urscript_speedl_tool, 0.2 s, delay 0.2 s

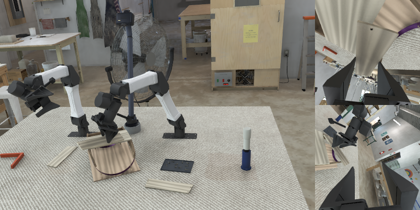R -528 486 1373, 78 14 -61, -10 -93 -35, 75. L -302 682 1329, -53 84 -15, 52 18 -83, 61. Camera 852, -3 37 93, 100 8 0

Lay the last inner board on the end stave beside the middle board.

speedl(in_tool([0.000, 0.000, 0.000, 0.00, 0.00, 0.00]), a=5) # right
rq_move(0) # right
speedl(in_tool([0.069, 0.018, 0.011, 0.00, 0.23, 0.45]), a=5) # left
rq_move(60) # left
